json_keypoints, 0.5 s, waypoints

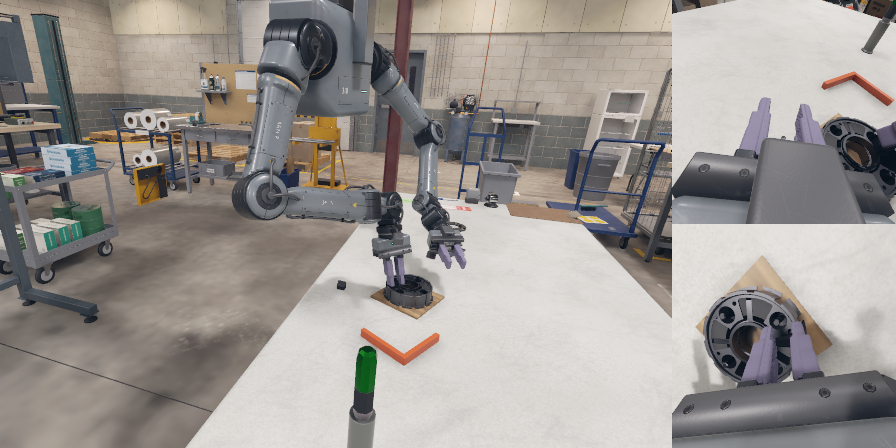R 287 -119 67, 24 -11 -96, -73 -68 -11, 19. L 424 -8 107, 48 -83 -27, -87 -50 -1, 31. Base. Camera 508 -1004 549, -39 85 -34, 90 43 4
{"right": {"points": [257.3, -106.2, 182.9, 300.9, -105.7, 69.4, 272.3, -132.3, 65.1]}, "left": {"points": [366.5, 91.7, 139.4, 402.4, -20.8, 106.4, 446.5, 4.5, 107.0]}, "base": [0.0, 0.0, 0.000]}

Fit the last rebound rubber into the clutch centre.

{"right": {"points": [257.7, -84.6, 174.8, 297.6, -104.3, 62.2, 274.8, -125.5, 62.2]}, "left": {"points": [367.0, 91.4, 139.6, 403.1, -21.1, 106.6, 447.1, 4.4, 107.1]}, "base": [-0.6, 0.0, 0.000]}
